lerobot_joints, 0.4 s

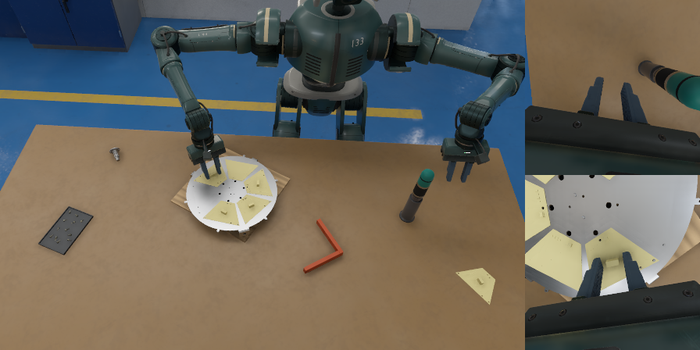R joints 81 87 -98 117 -96 61 -1, 384 -372 55, 19 15 -97, 53 -85 -3, 31. L joints 91 70 -82 110 -97 92 33, 458 356 193, 21 8 -98, -8 -99 -9, 28. Torso joints 330. Base. Camera 1233 -150 1173, -60 -4 -80, -7 100 0
{"right_j1.pos": 81.4, "right_j2.pos": 86.7, "right_j3.pos": -98.5, "right_j4.pos": 116.9, "right_j5.pos": -96.1, "right_j6.pos": 61.3, "right_j7.pos": -1.1, "right_grip.pos": 28, "left_j1.pos": 91.1, "left_j2.pos": 70.3, "left_j3.pos": -81.9, "left_j4.pos": 109.6, "left_j5.pos": -97.5, "left_j6.pos": 91.8, "left_j7.pos": 33.5, "left_grip.pos": 25, "t1.pos": 330.4, "forward.pos": 0.0, "left.pos": 0.0, "turn_left.pos": 0.0}

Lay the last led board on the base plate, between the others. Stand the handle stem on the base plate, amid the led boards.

{"right_j1.pos": 83.8, "right_j2.pos": 88.3, "right_j3.pos": -95.7, "right_j4.pos": 117.5, "right_j5.pos": -93.2, "right_j6.pos": 66.4, "right_j7.pos": 1.0, "right_grip.pos": 40, "left_j1.pos": 87.2, "left_j2.pos": 63.1, "left_j3.pos": -85.4, "left_j4.pos": 93.5, "left_j5.pos": -106.5, "left_j6.pos": 79.7, "left_j7.pos": 36.4, "left_grip.pos": 35, "t1.pos": 331.0, "forward.pos": -0.1, "left.pos": 0.0, "turn_left.pos": 0.0}
